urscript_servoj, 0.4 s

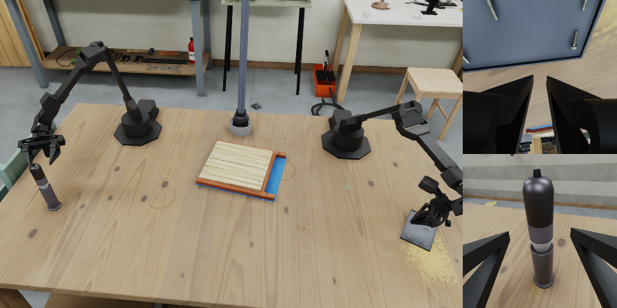R joints -49 11 119 92 64 52, 473 -665 165, 91 33 -26, 34 -94 0, 60. L joints -28 46 58 21 101 24, 505 623 50, -19 -51 -84, 81 -56 15, 13. Camera 1300 84 1005, -74 -7 -66, -10 100 0
servoj([-0.8550, 0.1989, 2.0693, 1.5992, 1.1253, 0.9147]) # right
rq_move(23) # right
servoj([-0.4883, 0.8021, 1.0145, 0.3744, 1.7659, 0.4262]) # left
rq_move(205) # left

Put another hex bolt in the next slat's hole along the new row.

servoj([-0.5623, 1.0042, 0.6719, 0.3032, 1.9439, 0.5686]) # left
